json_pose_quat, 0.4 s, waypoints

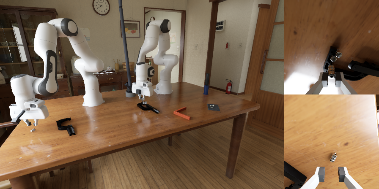R 377 -736 811, 0 0 -100, -41 -91 0, 26. L 288 2 823, 2 -1 -100, 90 43 1, 13. Camera 1354 -440 1218, -88 37 -30, 39 92 -3
{"right": {"position": [0.377, -0.736, 0.811], "rotation": [0.001, -0.977, 0.212, 0.000], "gripper": 0.026}, "left": {"position": [0.288, 0.002, 0.823], "rotation": [0.010, 0.535, 0.845, 0.000], "gripper": 0.013}}

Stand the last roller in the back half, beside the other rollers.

{"left": {"position": [0.288, 0.002, 0.820], "gripper": 0.011}}
